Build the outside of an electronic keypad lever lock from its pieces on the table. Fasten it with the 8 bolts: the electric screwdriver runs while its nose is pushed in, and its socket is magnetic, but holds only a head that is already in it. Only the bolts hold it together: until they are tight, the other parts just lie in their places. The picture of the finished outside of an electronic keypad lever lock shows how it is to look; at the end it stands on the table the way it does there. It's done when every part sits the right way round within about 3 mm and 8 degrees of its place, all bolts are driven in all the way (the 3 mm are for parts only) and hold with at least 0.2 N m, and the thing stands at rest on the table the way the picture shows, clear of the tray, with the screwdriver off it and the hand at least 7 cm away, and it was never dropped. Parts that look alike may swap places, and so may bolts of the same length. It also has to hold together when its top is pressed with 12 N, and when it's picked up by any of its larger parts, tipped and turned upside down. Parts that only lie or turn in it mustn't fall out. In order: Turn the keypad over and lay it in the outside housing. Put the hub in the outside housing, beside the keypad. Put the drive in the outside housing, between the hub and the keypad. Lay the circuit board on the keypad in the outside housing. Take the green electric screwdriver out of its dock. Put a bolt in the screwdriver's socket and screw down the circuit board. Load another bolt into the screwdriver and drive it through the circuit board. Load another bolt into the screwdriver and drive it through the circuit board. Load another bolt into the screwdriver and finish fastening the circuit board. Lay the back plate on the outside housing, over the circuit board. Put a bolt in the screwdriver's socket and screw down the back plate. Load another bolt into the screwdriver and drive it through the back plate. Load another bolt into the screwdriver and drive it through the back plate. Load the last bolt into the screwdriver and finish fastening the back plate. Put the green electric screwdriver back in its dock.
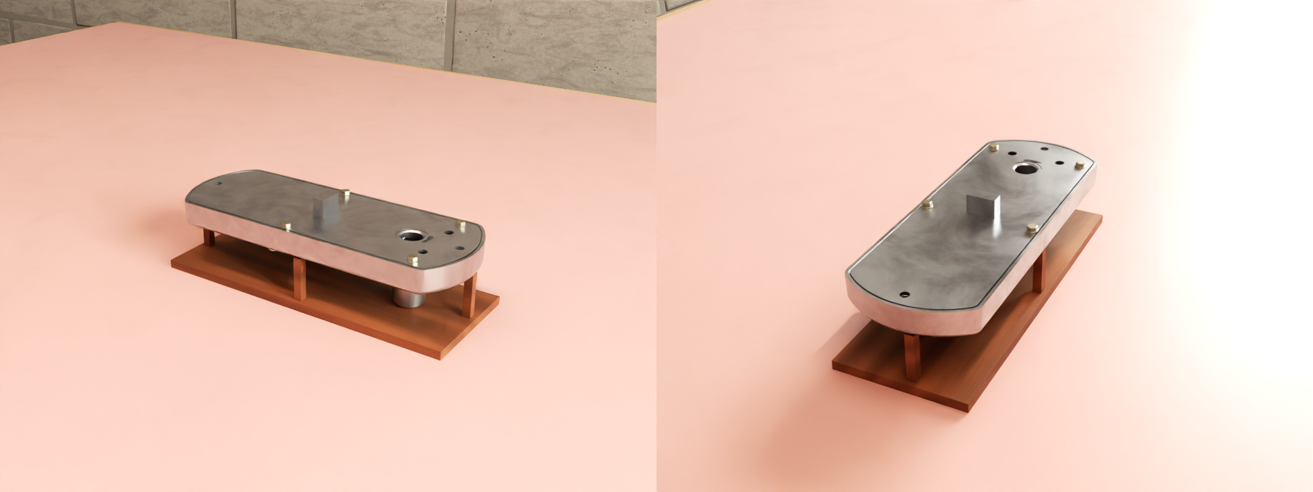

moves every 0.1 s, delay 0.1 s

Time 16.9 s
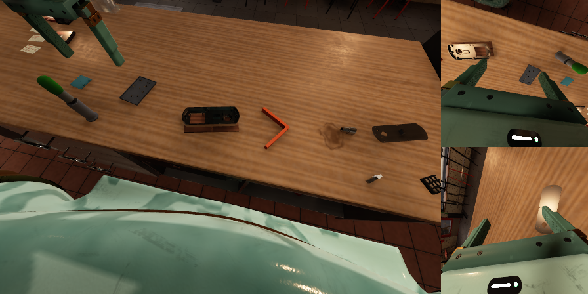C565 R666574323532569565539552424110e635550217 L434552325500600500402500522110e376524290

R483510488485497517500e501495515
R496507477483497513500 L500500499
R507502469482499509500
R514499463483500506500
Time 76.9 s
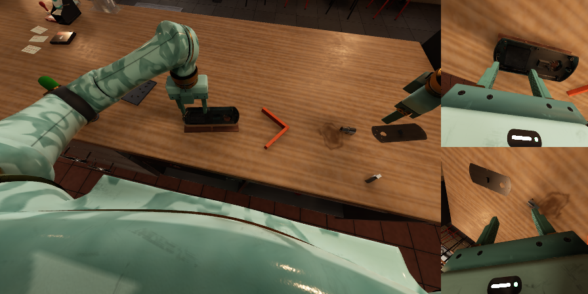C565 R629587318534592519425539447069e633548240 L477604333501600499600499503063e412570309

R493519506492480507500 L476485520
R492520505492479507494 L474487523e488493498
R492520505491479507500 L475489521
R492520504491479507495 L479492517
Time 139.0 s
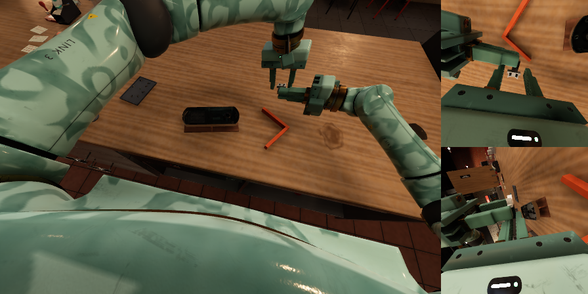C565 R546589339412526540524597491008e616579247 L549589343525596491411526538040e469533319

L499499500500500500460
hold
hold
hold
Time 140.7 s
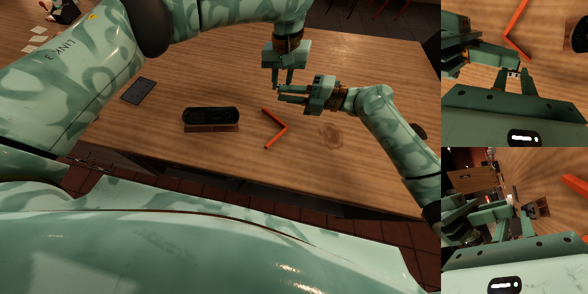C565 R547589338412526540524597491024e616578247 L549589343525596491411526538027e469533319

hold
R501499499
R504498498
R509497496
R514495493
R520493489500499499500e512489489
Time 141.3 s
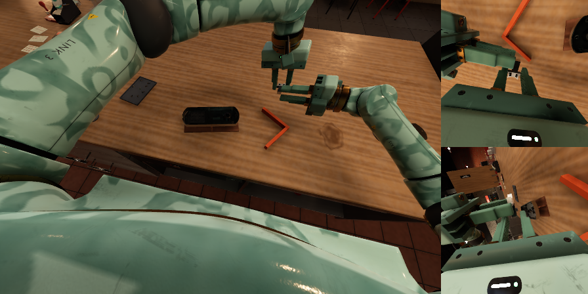C565 R549588338412526540524597491024e617578246 L549589343525596491411526538027e469533319

R525492486500498498500
R528492483499496495500 L498501499501501500500
R528492480499493491500 L494502498501504500500
R528491477499491486500 L487503498502509501500
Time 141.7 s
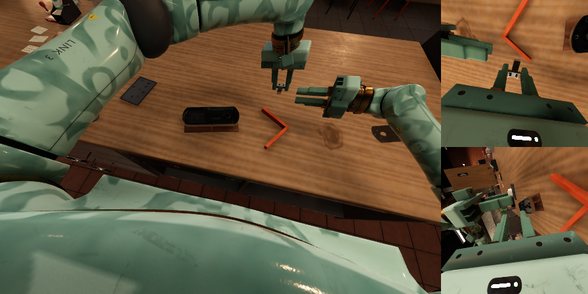C565 R559585332412530537528595491024e623572241 L549589343525596492412526539027e468533320

R526492475498488482500 L481506496503513502500
R525493473497486480500 L474509494503518504500
R525493472497486478500 L468511493504522504500
R526494472497485478500 L465511493505525504500
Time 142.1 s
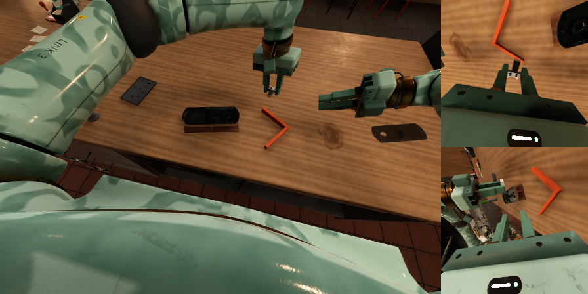C565 R571582321418552522552585495024e629561238 L541592342520598491420522557027e462534322

R527493472497485478500 L464511494505526505500
R527493473497486478500 L464512494504526506500
R526493474497486478500 L464512493504526505500
R523494477497487481500 L464512493505525505500
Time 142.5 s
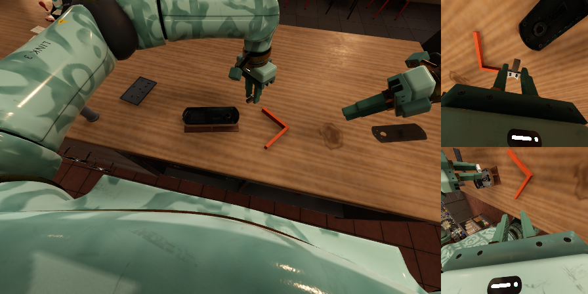C565 R583579309437577504577563507024e633551237 L525598339511599493447512584027e450537324

R519495482497490484500 L464512494505525505500
R514496487498493489500 L466512494504523504500
R508497492499495493500 L468513495504519504500
R503498495 L473513495503514503500
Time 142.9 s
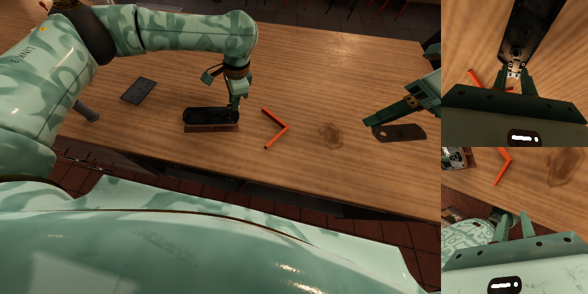C565 R591577301455589494588545516024e634545237 L512603337503600497478503597027e437540324

R501499498 L479512496501510502500
L486509497
L491508498
L495505499500500500500
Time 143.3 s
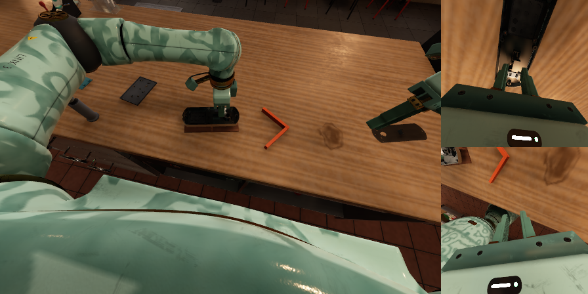C565 R593577300459591492589542519024e634544236 L500609335500600501498499600027e430543323

hold
L500500499
hold
hold
hold
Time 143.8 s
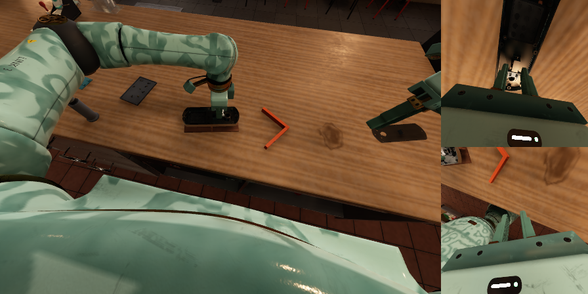C565 R593577300459591492589542519024e634544237 L499610335499600501498499600027e428544323

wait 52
L500500500501500500500
L500500500504500499500
L500501499506500497500
L500502499509499495500
L500503500510499494500
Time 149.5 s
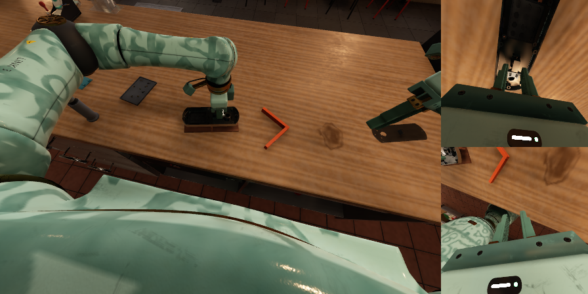C565 R593577300459591492589542519024e634544237 L499610335501600505497495600027e427545323

L501503499507500496500
L501502500505500497500
L500502500
L499502499
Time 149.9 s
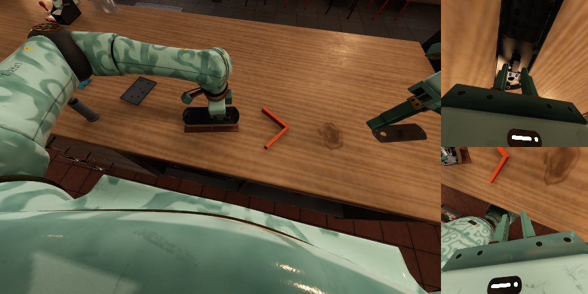C565 R593577300459591492589542519024e634544237 L499612335508598518496483598027e423547322

L499502499
L499501498
L498500498
L498500498
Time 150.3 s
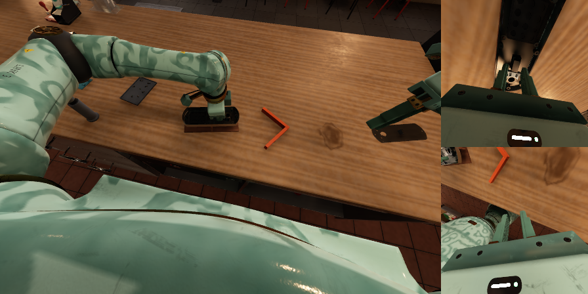C565 R593577300459591492589542519024e634544237 L499613334509598518496482598027e423548321

L499500498498499501500
L499500498497499502500
L499500498497500502500
L499500499497500502500
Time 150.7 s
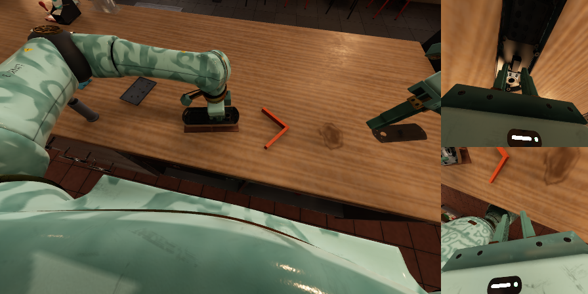C565 R593577300459591492589542519024e634544236 L499613334507598517495484599027e423548321

L499500499496500502500
L499500499496500502500
L499501499497500502500
L499501499497500502500
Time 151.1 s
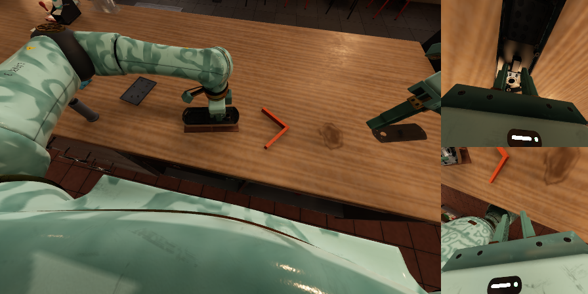C565 R593577300459591492589542519024e634544237 L499613334505599512496488599027e425547322

L499501499497500502500
L499500499497500502500
L499500499496499502500
L499500499496499502500
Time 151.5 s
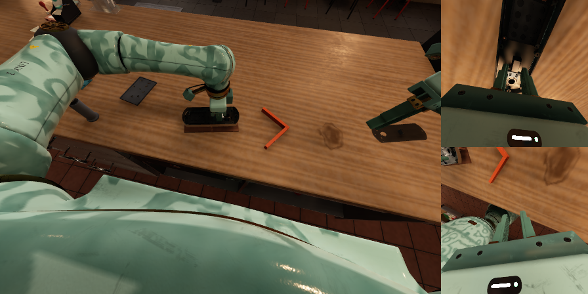C565 R593577300459591492589542519024e634544236 L499613334502600507497493600027e427547322

L499500499497500502500
L499501499497500502500
hold
L499500500498500501500
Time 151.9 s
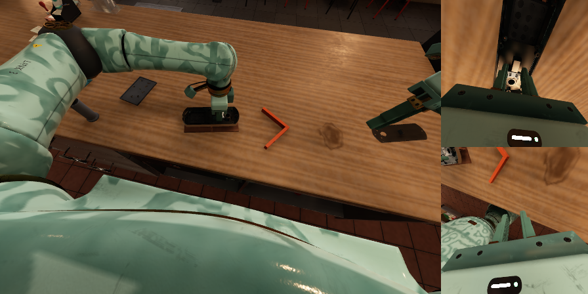C565 R593577300459591492589542519024e634544237 L499614334499600502496498600027e429546323

L500500501
hold
L500500501
hold
hold
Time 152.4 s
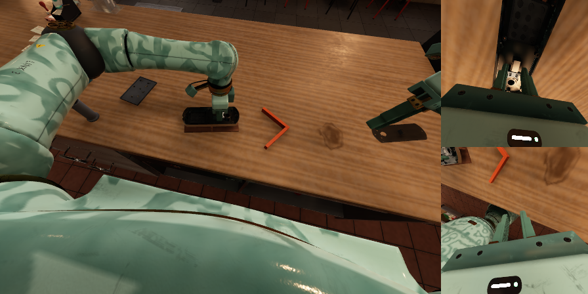C565 R593577300459591492589542519024e634544237 L499614335498600500496500600027e430547323

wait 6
L499500500
hold
L500500499
L500501498
L500501498
L500502498
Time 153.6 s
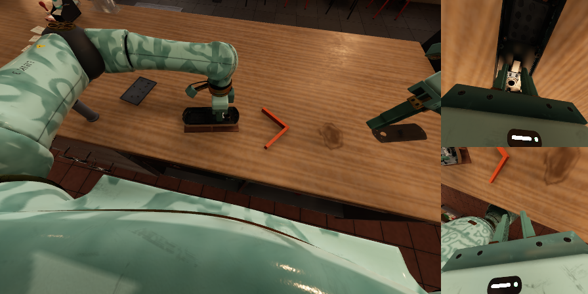C565 R593577300459591492589542519024e634544237 L499615335498600500496500600027e429547323

L500502499
L500502499
L500502500
hold
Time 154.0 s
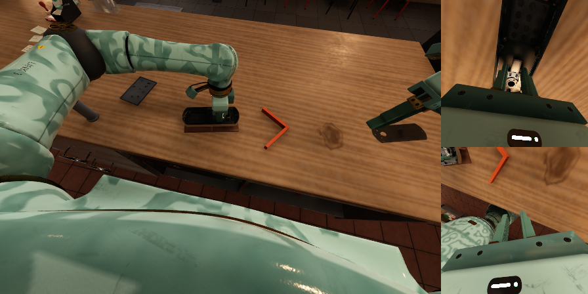C565 R593577300459591492589542519024e634544237 L499615335498600500496500600027e430547323

hold
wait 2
L500502500500500500514
L500502500500500500506
hold
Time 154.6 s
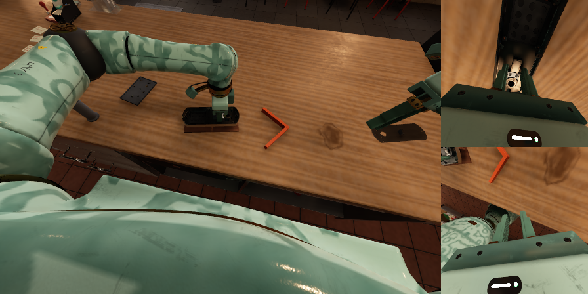C565 R593577300459591492589542519024e634545237 L499615335498600500496500600039e430547323

L500498499
L500496499
L499490499
L499483500
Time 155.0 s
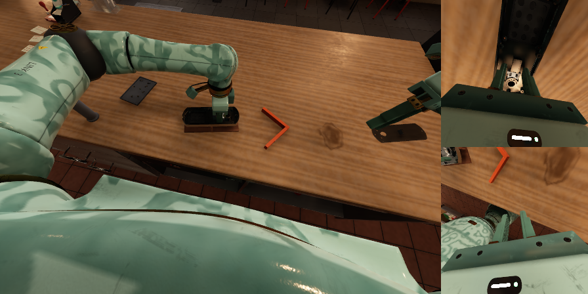C565 R593577300459591492589542519024e634544237 L499615335498600500496500600033e430547323

L500481500
L501484499
L500491499
hold
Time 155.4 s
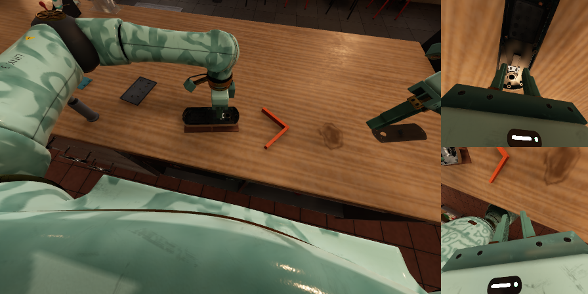C565 R593577300459591492589542519024e634544237 L499608335499600500496500600033e429543323

L500499500
L500499500
hold
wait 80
L500497499
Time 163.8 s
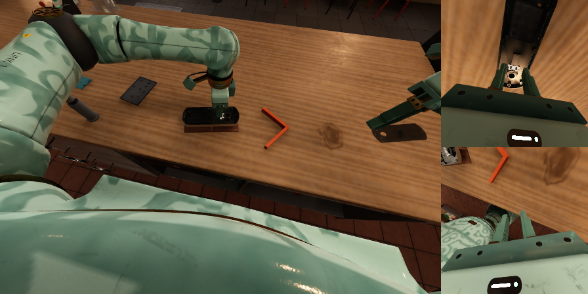C565 R593577300459591492589542519024e634544237 L499607335498600500496500600033e429542323

L500493500
L500489500
L500486500
L500488499
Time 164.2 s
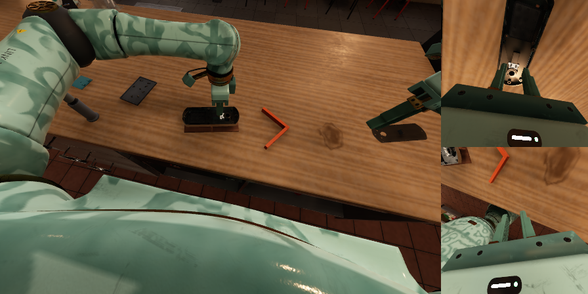C565 R593577300459591492589542519024e634544237 L499605335498600500496500600033e429540324

L500491500
hold
hold
hold
